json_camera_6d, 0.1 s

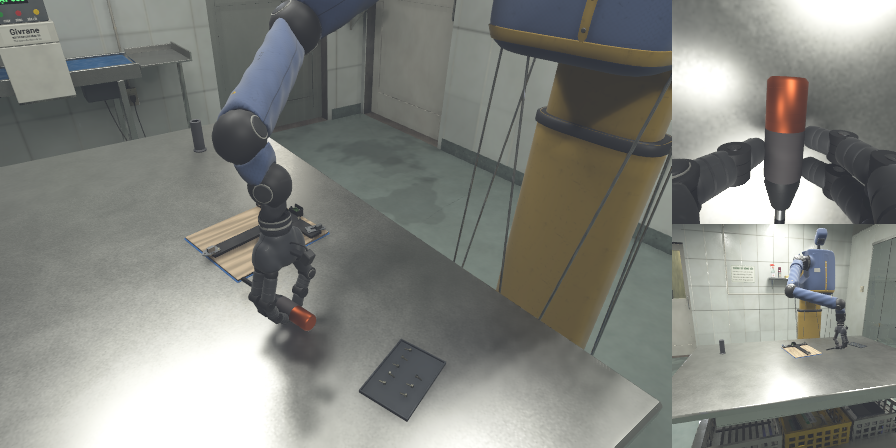R -98 163 902, 6 87 48, -68 39 -62, 29, tips 0 -26 176, 15 25 178, -15 25 178. Base. Camera 669, 0 -84 -54
{"arm": {"position": [-0.098, 0.163, 0.902], "rotation": [0.734, 0.290, -0.615, -0.677, 0.393, -0.622], "gripper": 0.029, "thumb": [0.000, -0.026, 0.176], "index": [0.015, 0.025, 0.178], "middle": [-0.015, 0.025, 0.178]}, "base": [0.000, 0.000, 0.000]}

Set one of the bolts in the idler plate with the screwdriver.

{"arm": {"position": [-0.097, 0.170, 0.906], "rotation": [0.734, 0.299, -0.610, -0.677, 0.394, -0.622], "gripper": 0.014, "thumb": [0.000, -0.006, 0.169], "index": [0.015, 0.009, 0.172], "middle": [-0.015, 0.009, 0.173]}, "base": [0.000, 0.000, 0.000]}
